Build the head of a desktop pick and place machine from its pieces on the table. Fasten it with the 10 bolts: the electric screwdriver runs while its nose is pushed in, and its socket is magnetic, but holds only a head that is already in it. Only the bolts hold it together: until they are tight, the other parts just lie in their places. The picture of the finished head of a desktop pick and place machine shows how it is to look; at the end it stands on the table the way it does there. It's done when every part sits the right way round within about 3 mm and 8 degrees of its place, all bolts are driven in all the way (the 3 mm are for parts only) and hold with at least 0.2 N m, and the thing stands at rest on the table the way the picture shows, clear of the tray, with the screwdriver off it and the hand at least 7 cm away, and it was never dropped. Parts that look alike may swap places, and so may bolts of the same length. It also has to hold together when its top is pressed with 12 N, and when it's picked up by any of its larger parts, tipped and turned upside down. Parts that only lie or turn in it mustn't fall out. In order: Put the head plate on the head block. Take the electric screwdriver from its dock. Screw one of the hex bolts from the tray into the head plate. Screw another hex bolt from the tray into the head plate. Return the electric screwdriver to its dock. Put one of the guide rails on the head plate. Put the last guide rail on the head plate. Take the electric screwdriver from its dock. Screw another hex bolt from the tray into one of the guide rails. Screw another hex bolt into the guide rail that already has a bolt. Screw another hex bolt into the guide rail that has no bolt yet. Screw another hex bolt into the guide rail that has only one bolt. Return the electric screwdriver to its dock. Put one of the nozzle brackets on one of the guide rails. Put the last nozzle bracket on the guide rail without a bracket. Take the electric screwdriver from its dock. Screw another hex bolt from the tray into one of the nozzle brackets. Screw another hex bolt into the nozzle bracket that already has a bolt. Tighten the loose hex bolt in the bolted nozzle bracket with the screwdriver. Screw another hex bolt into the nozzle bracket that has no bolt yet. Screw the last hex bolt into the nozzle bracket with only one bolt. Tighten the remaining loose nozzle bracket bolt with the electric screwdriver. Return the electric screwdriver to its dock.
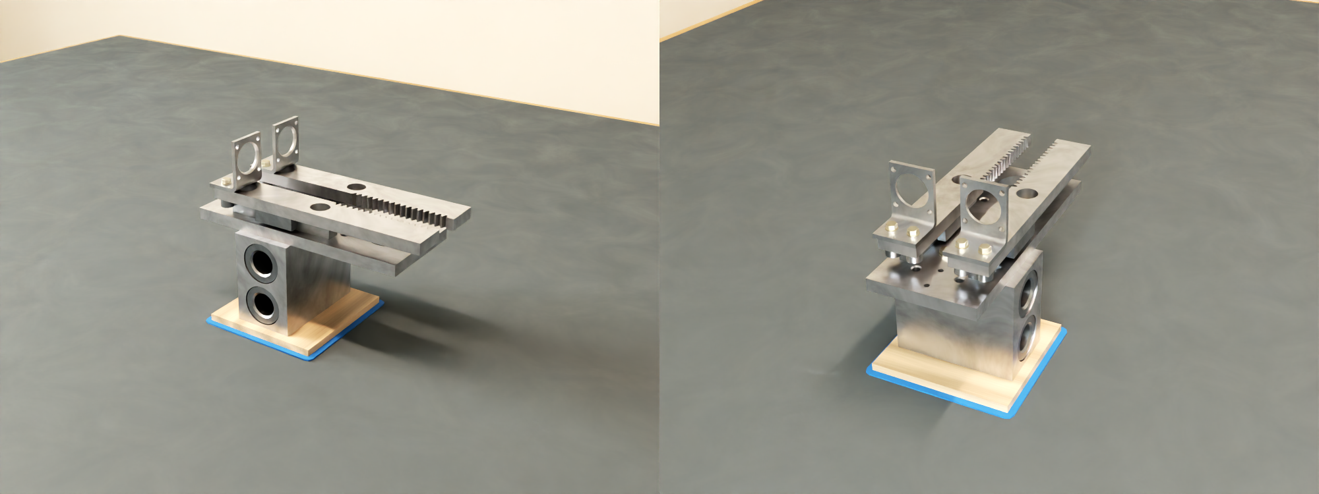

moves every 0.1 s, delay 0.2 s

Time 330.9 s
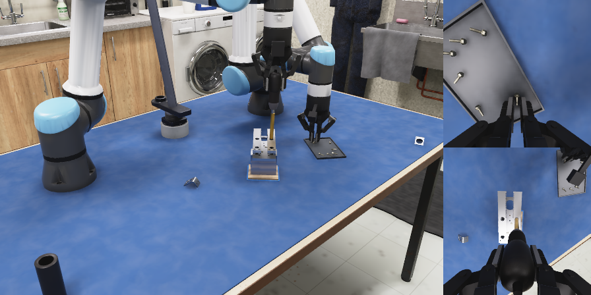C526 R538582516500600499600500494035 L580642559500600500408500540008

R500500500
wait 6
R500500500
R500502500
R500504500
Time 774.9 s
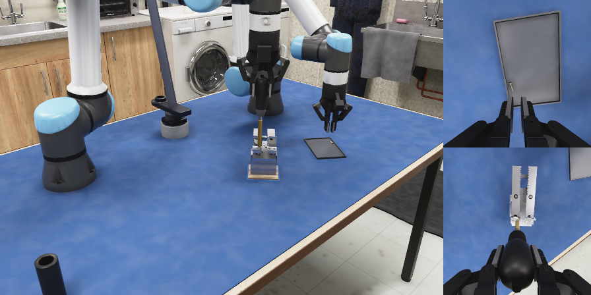C526 R527580498499600505600501494035 L592632558500600500400500504010

hold
hold
hold
hold
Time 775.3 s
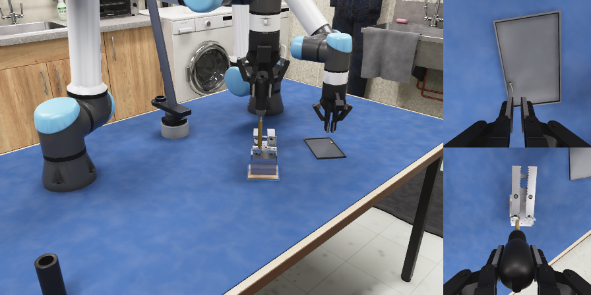C526 R527580498499600505600501494035 L592632558500600500400500504010

hold
hold
hold
hold
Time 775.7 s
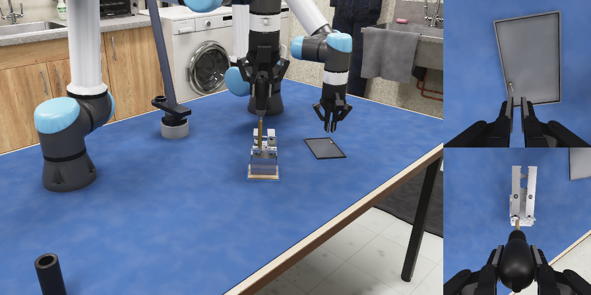C526 R527580498499600505600501494035 L592632558500600500400500504010

hold
hold
hold
hold
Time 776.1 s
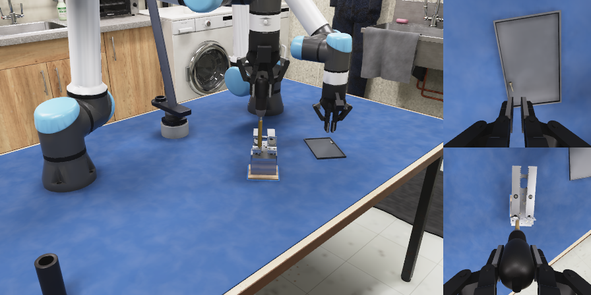C526 R527580498499600505600501494035 L592632558500600500400500504010

hold
hold
hold
hold
